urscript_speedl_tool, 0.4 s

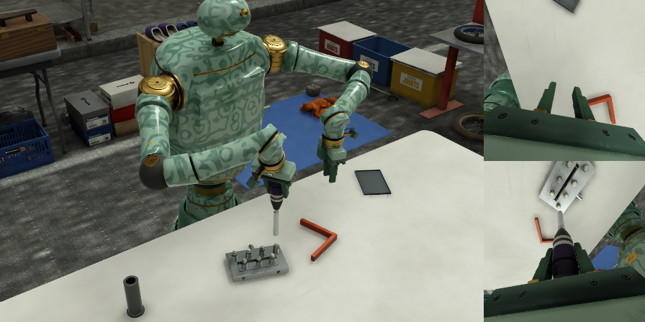R 89 891 1244, 15 94 31, -90 0 44, 37. L 274 1009 1492, 0 100 0, 30 0 -95, 32. Base. Camera 1132, -1 54 84, 100 1 0

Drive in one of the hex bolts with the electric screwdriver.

speedl(in_tool([0.003, -0.001, 0.009, 0.00, 0.00, 0.00]), a=5) # right
rq_move(192) # right
speedl(in_tool([0.000, 0.000, 0.000, 0.00, 0.00, 0.00]), a=5) # left
rq_move(180) # left
set_base([0.000, 0.000, 0.000])
